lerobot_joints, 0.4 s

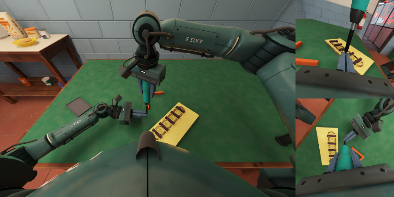R joints 98 16 -82 102 -81 98 -63, 385 2 235, 1 0 -100, 50 87 1, 35. L joints 24 41 -49 103 -58 46 -82, 384 14 79, 0 -99 -17, -100 0 0, 3. Torso joints 339. Base. Head 0 48. Camera 108 0 505, 67 0 -74, 0 -100 0
{"right_j1.pos": 98.0, "right_j2.pos": 15.8, "right_j3.pos": -82.4, "right_j4.pos": 102.1, "right_j5.pos": -80.7, "right_j6.pos": 97.8, "right_j7.pos": -63.0, "right_grip.pos": 31, "left_j1.pos": 24.1, "left_j2.pos": 40.9, "left_j3.pos": -49.3, "left_j4.pos": 103.0, "left_j5.pos": -57.6, "left_j6.pos": 45.5, "left_j7.pos": -82.4, "left_grip.pos": 3, "t1.pos": 339.1, "forward.pos": 0.0, "left.pos": 0.0, "turn_left.pos": 0.0, "pan.pos": -0.1, "tilt.pos": 47.9}

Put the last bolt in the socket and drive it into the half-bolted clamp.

{"right_j1.pos": 97.5, "right_j2.pos": 15.8, "right_j3.pos": -83.0, "right_j4.pos": 102.3, "right_j5.pos": -81.4, "right_j6.pos": 97.4, "right_j7.pos": -62.8, "right_grip.pos": 1, "left_j1.pos": 23.9, "left_j2.pos": 40.8, "left_j3.pos": -49.0, "left_j4.pos": 103.0, "left_j5.pos": -57.2, "left_j6.pos": 45.7, "left_j7.pos": -82.8, "left_grip.pos": 5, "t1.pos": 339.2, "forward.pos": 0.0, "left.pos": -0.1, "turn_left.pos": 0.0, "pan.pos": -0.2, "tilt.pos": 47.9}
